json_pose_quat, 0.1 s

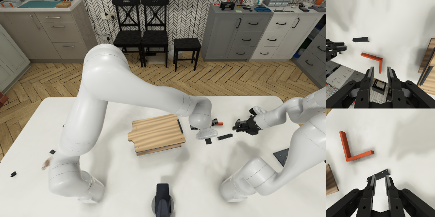R 363 -438 844, 28 33 -90, -22 -89 -40, 22. L 333 -221 921, 37 -31 -88, -5 94 -35, 31. Camera -84 -1 1581, 63 -1 -77, -1 -100 0
{"right": {"position": [0.363, -0.438, 0.844], "rotation": [0.189, -0.965, 0.138, -0.117], "gripper": 0.022}, "left": {"position": [0.333, -0.221, 0.921], "rotation": [0.184, -0.056, 0.967, -0.169], "gripper": 0.031}}

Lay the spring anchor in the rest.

{"right": {"position": [0.364, -0.445, 0.847], "rotation": [0.229, -0.963, 0.016, -0.142]}, "left": {"position": [0.331, -0.268, 0.891], "rotation": [0.213, -0.064, 0.955, -0.195], "gripper": 0.025}}
